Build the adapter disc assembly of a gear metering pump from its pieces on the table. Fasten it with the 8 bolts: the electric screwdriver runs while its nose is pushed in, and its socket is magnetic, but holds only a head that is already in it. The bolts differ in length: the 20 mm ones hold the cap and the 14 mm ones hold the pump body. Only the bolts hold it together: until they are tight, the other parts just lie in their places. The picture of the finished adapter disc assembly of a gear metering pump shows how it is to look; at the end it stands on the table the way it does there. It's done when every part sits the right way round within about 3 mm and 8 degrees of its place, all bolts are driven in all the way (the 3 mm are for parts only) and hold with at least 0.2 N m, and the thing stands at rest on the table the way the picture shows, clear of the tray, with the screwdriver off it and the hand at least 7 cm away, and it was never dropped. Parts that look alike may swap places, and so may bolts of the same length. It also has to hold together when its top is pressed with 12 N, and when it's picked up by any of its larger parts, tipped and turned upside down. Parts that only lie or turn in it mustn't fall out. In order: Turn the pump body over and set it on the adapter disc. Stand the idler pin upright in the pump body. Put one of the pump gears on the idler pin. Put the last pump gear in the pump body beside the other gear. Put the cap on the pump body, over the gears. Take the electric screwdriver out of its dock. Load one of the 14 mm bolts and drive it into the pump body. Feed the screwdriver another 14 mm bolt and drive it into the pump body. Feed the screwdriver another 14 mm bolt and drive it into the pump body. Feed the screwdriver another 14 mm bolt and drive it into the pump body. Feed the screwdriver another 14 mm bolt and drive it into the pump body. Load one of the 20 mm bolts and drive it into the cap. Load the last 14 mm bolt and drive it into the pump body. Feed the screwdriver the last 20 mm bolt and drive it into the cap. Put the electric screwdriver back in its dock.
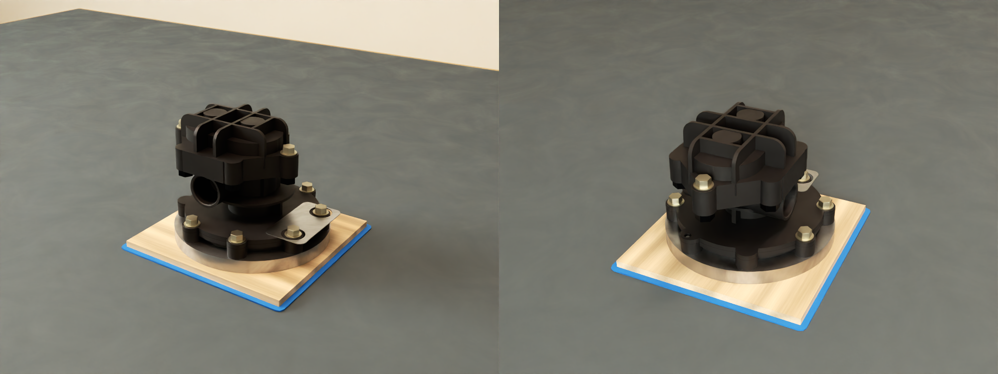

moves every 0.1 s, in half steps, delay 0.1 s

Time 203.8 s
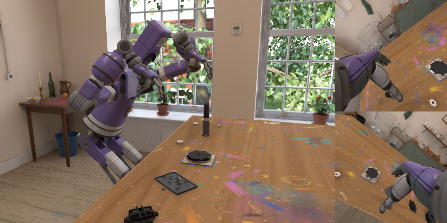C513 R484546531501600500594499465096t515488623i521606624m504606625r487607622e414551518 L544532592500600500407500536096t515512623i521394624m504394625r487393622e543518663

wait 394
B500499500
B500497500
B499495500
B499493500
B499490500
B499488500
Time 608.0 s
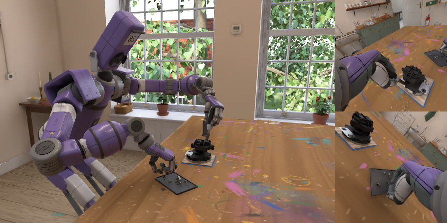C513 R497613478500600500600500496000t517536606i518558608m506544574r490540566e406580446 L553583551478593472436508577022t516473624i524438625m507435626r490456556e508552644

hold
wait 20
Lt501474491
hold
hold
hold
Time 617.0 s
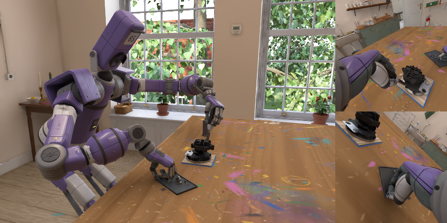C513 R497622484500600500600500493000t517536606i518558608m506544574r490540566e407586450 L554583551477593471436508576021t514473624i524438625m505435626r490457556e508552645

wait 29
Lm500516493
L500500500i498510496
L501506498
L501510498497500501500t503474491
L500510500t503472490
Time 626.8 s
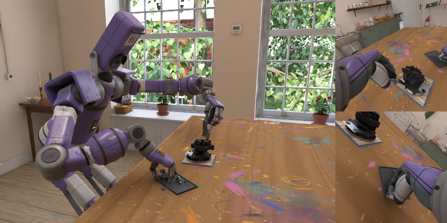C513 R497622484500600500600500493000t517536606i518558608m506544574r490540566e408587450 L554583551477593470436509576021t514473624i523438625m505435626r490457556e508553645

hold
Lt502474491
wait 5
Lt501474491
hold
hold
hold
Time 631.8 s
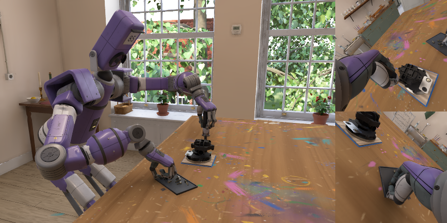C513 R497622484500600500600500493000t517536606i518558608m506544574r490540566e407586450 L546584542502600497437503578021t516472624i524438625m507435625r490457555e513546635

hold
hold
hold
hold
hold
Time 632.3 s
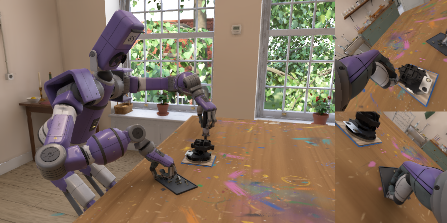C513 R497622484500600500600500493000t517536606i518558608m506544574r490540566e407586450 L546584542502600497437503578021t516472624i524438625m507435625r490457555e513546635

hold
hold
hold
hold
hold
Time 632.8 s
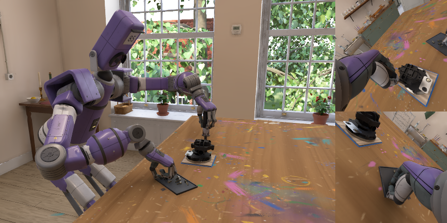C513 R497622484500600500600500493000t517536606i518558608m506544574r490540566e407586450 L546584542502600497437503578021t516473624i524438625m507435625r490457555e513546635

hold
hold
Lt500471489
hold
Li498511497
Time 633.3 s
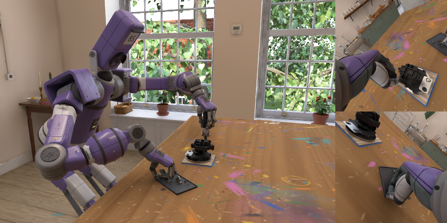C513 R497622484500600500600500493000t517536606i518558608m506544574r490540566e407586450 L546584542502600497437503578021t516473624i524438625m507435625r490457555e513546635

hold
L500506500
L500498500
L503490503497500501500m498517493
L509492511491500508500t500472489i498510496
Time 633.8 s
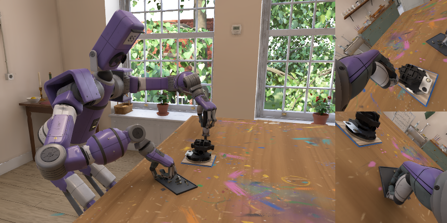C513 R497622484500600500600500493000t517536606i518558608m506544574r490540566e407586450 L546583542501600497437503578021t515473624i524438625m507435625r490457556e513546635

L515494520485500514500t501472490m499516493
L521498526479500518500t501473490i498509497
L523498526477500520500t502472490m500517493
L522498528477500520500i499510497
L518498527479500518500
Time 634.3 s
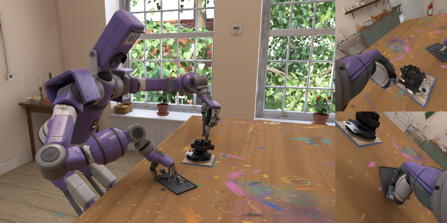C513 R497622484500600500600500493000t517536606i518558608m506544574r490540566e407586450 L550583547486597480436506577021t514473624i523438625m506435626r490457556e510549641

L514500521482500515500
L511500516488498511500
Lt502473490i498509497
Lm500516493
L500500500500500500500t502474491
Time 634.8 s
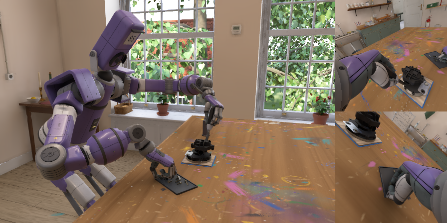C513 R497622484500600500600500493000t517536606i518558608m506544574r490540566e407586450 L553583551477592470435509576021t514473624i524438625m506435626r490457556e507552645

hold
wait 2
Li498508497
hold
hold
Lt502473490i498509497
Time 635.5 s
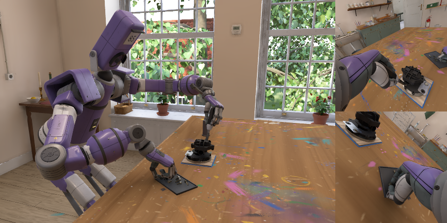C513 R497622484500600500600500493000t517536606i518558608m506544574r490540566e407586450 L553583551477592470435509576022t514473624i524438625m507435626r490457556e507552645

Lt502472490m498517493
hold
Lt503472489i499510497
Lt503471489m500517492
hold
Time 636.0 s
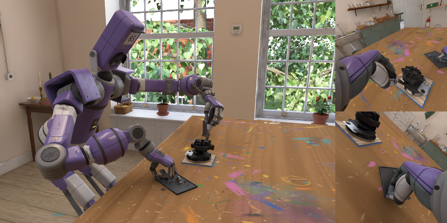C513 R497622484500600500600500493000t517536606i518558608m506544574r490540566e407586450 L553583551477592470435509576021t514472624i524438625m505435626r490457556e507552645

hold
Lt502472490
hold
Lt502473490
Li498509497m499517493
hold
Lm499516493
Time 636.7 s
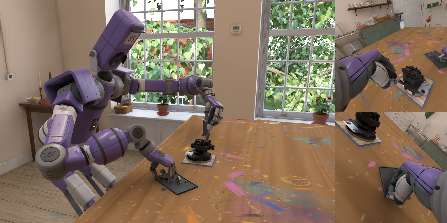C513 R497622484500600500600500493000t517536606i518558608m506544574r490540566e407586450 L553583551477592470435509576021t515473624i524438625m506435626r490457556e507552645

hold
hold
hold
hold
hold
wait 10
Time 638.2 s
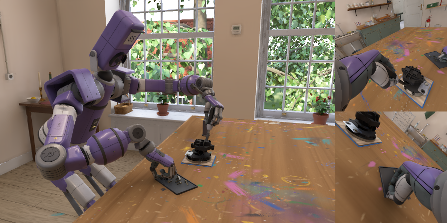C513 R497622484500600500600500493000t517536606i518558608m506544574r490540566e407586450 L553583551477592470435509576021t515473624i524438625m506435626r490457556e507552645

hold
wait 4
L504502501
L506508500
L504510499
L503508499501502498500
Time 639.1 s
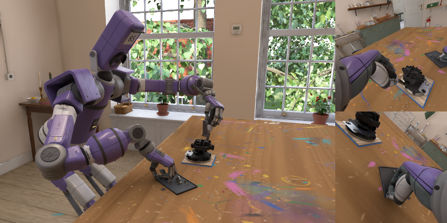C513 R497622484500600500600500493000t517536606i518558608m506544574r490540566e407586450 L554584551477592470435509576021t515473624i524438625m506435626r490457556e508552645

L500506500
L500506500500500500500
hold
L500506500m500517492
L501506503
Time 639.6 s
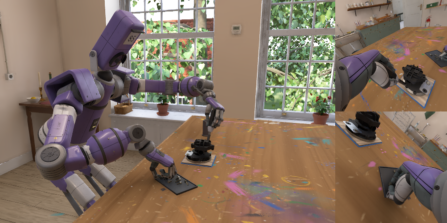C513 R497622484500600500600500493000t517536606i518558608m506544574r490540566e407586450 L554585551477592470436509576021t515473624i524438625m506435626r490457556e508553645

L501506504
L501504504503500499500
Lm498516493
L490500491511500491500
L480496477523500482500
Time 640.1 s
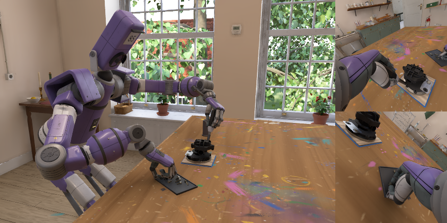C513 R497622484500600500600500493000t517536606i518558608m506544574r490540566e407586450 L555586552477593470436509576021t515473624i524438625m507435626r490457556e507553645

L471494465526500477500i498510497m499517493e518472477
L469498465528500478500t501472490
L471500467526500479500
L476502471521502482500
L482506479515502486500
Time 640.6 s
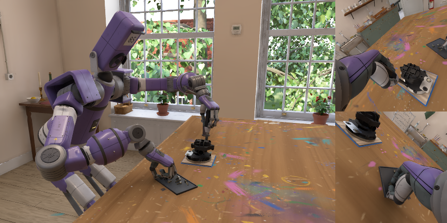C513 R497622484500600500600500493000t517536606i518558608m506544574r490540566e407587450 L548584545495599490437504577021t516473624i524438625m507435626r490457555e512547639

L489508488509500492500t501472490
hold
Lt501473490i498509497
hold
hold
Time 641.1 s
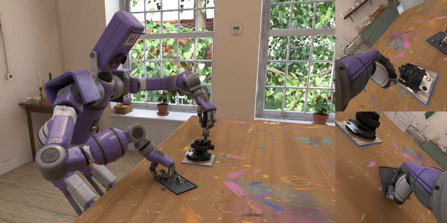C513 R497622484500600500600500493000t517536606i518558608m506544574r490540566e407587450 L546584542502600498437503578021t515473624i524438625m507435626r490457555e513546635

hold
hold
hold
hold
hold
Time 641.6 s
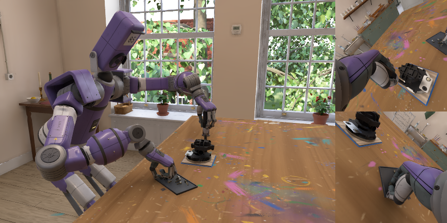C513 R497622484500600500600500493000t517536606i518558608m506544574r490540566e407587450 L546584542502600498437503578021t515473624i524438625m507435625r490457555e513546635

Lt502472490
hold
hold
L500498500
Lt501473490
hold
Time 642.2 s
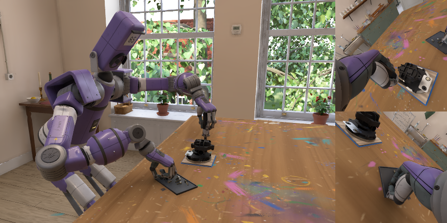C513 R497622484500600500600500493000t517536606i518558608m506544574r490540566e407587450 L546585542502600498437503578021t515473624i524438625m507435626r490456556e513547635

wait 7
Li498508497
L500496500
L502488501
L503482503496500501500t501472490i499509497
L510486509489500507500t502471489i499510497m498517492
L517496518485500514500
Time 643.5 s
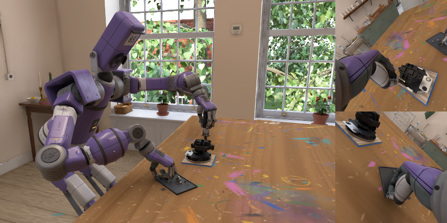C513 R497622484500600500600500493000t517536606i518558608m506544574r490540566e407587450 L546583543501600497437503578022t515473624i524438625m507435626r490456556e513546636

L521500526479500518500
L522500528476500522500
L522498528477500520500
L520498523480498517500t501472490
L515498520485498514500
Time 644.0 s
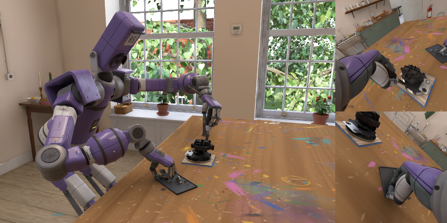C513 R497622484500600500600500493000t517536606i518558608m506544574r490540566e407587450 L551583548485596478437507577021t515472624i524438625m505435626r490457556e509550643

L510498514490500511500
hold
L502500501497500501500
L500498500
hold
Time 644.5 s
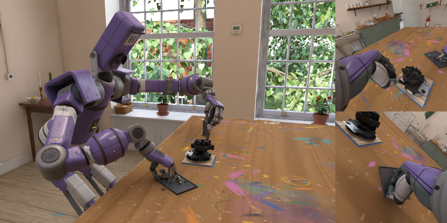C513 R497622484500600500600500493000t517536606i518558608m506544574r490540566e407587450 L553583551477593470436509576021t515472624i524438625m505435626r490457556e508552645

hold
hold
hold
Lt501472490
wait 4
Lt500472490
hold
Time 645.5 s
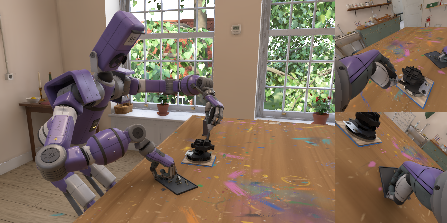C513 R497622484500600500600500493000t517536606i518558608m506544574r490540566e407587450 L553582551477593470436509576021t515472624i524438625m505435626r490457556e508552645

hold
Li498509497
hold
Lt502472490
hold
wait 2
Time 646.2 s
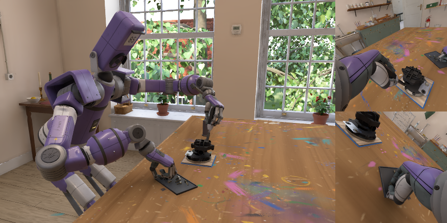C513 R497622484500600500600500493000t517536606i518558608m506544574r490540566e407587450 L553582551477593470436509576021t514473624i524438625m505435626r490457556e508552645

Lm501518492
hold
hold
Lm499517492
hold
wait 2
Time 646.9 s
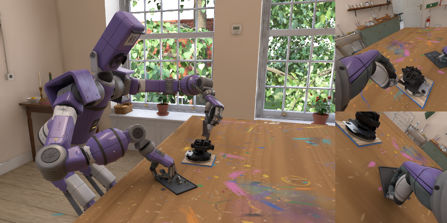C513 R497622484500600500600500493000t517536606i518558608m506544574r490540566e407587450 L553582551477593470436509576021t514473624i524438625m507435626r490456556e508552645

hold
hold
hold
hold
Lt503472490
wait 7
L500500500
L502506501e500494500
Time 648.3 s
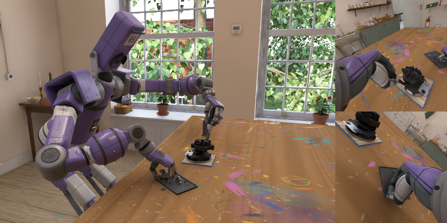C513 R497622484500600500600500493000t517536606i518558608m506544574r490540566e407587450 L553583551477593470436509576021t514473624i524438625m507435626r490456556e508552645

L504510501t503472490
L504510501
L500510500
L501506498
L502504501
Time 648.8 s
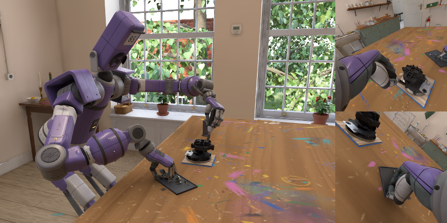C513 R497622484500600500600500493000t517536606i518558608m506544574r490540566e407587450 L554585551477593470436509576021t514473624i524438625m507435626r490456556e508552645

L502506501
L502506501t503472490
L501506503
L503506503
L503506503
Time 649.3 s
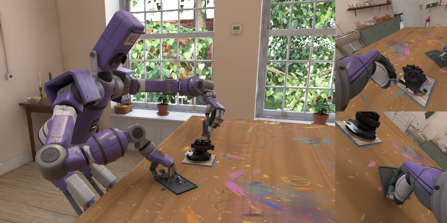C513 R497622484500600500600500493000t517536606i518558608m506544574r490540566e407587450 L555585551477592469436509576021t515473624i524438625m507435625r490457556e508552645

L498504499506500496500
L485500487514500488500
L475496475523500480500t501472490
L471496467529500476500
L471500465529500476500
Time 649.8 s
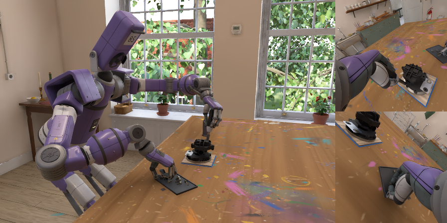C513 R497622484500600500600500493000t517536606i518558608m506544574r490540566e407587450 L552584548486597480437507577021t516473624i524438625m507435625r490457556e509550643

L473504468524500478500
L476506475520500483500
L484508484514500490500
L491508489508500494500
Li498510497
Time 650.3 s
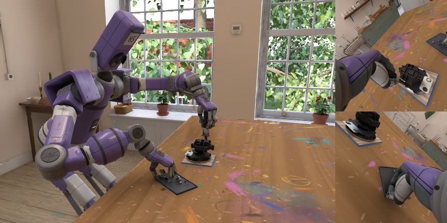C513 R497622484500600500600500493000t517536606i518558608m506544574r490540566e407587450 L547584542502600497437504578021t516473624i524438625m507435625r490457555e513547636

hold
hold
hold
hold
Lt500472490
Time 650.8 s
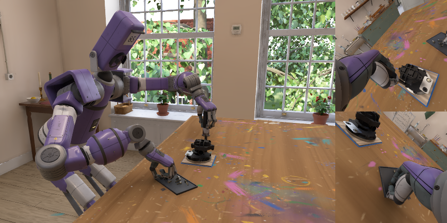C513 R497622484500600500600500493000t517536606i518558608m506544574r490540566e407587450 L546584542502600497437503578021t516473624i524438625m507435625r490457555e513546635

hold
hold
hold
hold
hold
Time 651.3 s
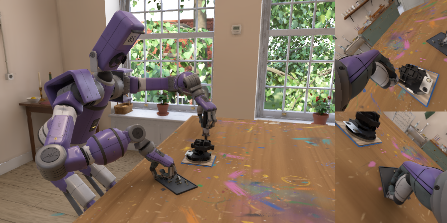C513 R497622484500600500600500493000t517536606i518558608m506544574r490540566e407587450 L546584542502600497437503578021t516473624i524438625m507435625r490457555e513546635

Lt500472490i498509497
hold
hold
hold
hold
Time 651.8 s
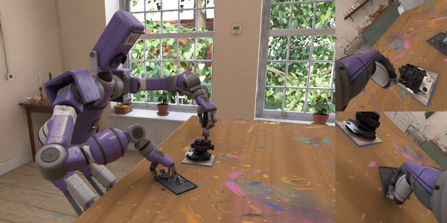C513 R497622484500600500600500493000t517536606i518558608m506544574r490540566e407587450 L546584542502600497437503578021t516473624i524438625m507435625r490457555e513546635

Lt500471489
hold
hold
hold
hold
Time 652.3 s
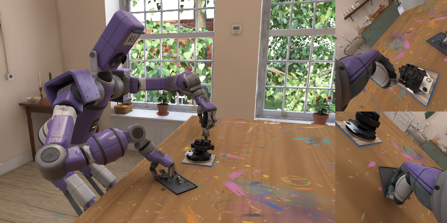C513 R497622484500600500600500493000t517536606i518558608m506544574r490540566e407587450 L546584542502600497437503578021t515473624i524438625m507435625r490457555e513546635

hold
hold
hold
L499506502
L501498504499500502500t499472490
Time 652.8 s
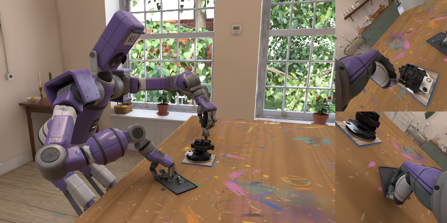C513 R497622484500600500600500493000t517536606i518558608m506544574r490540566e407587450 L546584542502600497437503578021t515473624i524438625m507435625r490457555e513546635

L504494508496500505500
L512496514489500509500
L518498523483500513500t501471489
L520498528479500518500e483506532
L522496528477500520500
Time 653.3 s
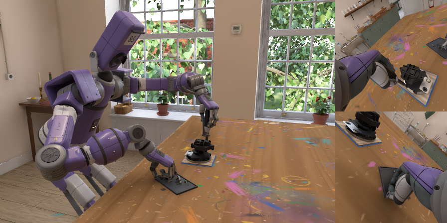C513 R497622484500600500600500493000t517536606i518558608m506544574r490540566e407587450 L549583545493599488437505577021t513473624i523438625m507435625r490456556e511548639

L521498526477500520500
L518500523479500518500
L513498519485498514500t503471489
L508498513491498510500m499518492
hold
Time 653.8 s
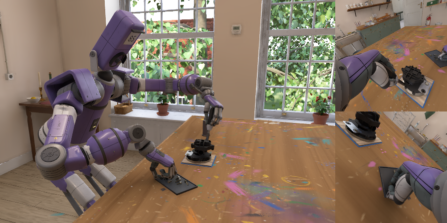C513 R497622484500600500600500493000t517536606i518558608m506544574r490540566e407586450 L553583551478593471435509576021t513473624i523438625m507435625r490457556e508551645

hold
hold
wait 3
Lt504471489
hold
hold
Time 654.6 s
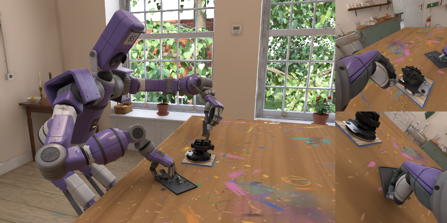C513 R497622484500600500600500493000t517536606i518558608m506544574r490540566e407586450 L553583551477593470435509576021t514473624i523438625m507435625r490457556e507551645

hold
hold
hold
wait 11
Lt504471489
hold
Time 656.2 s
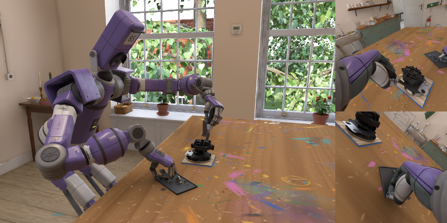C513 R497622484500600500600500493000t517536606i518558608m506544574r490540566e407586450 L553583551477593470435509576021t514473624i523438625m507435625r490457556e508551645

hold
hold
hold
Lt502471489
hold
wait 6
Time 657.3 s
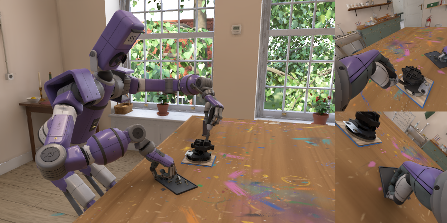C513 R497622484500600500600500493000t517536606i518558608m506544574r490540566e407586450 L553583551477593470435509576021t515473624i524438625m507435625r490457556e508551645

hold
hold
hold
hold
Li499509497
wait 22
Lt501472489
